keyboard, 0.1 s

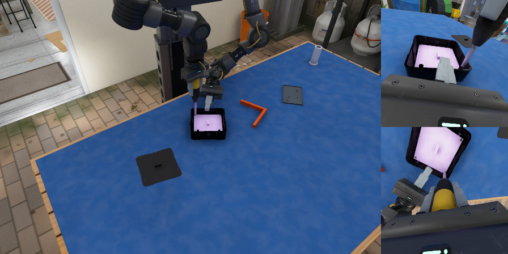R 6 711 947, 0 100 -1, -77 -1 -63, 36. L 60 814 958, -21 21 -96, -98 0 22, 0. Base. Camera 873, -1 70 72, 100 2 0

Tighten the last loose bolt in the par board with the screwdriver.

R> x36
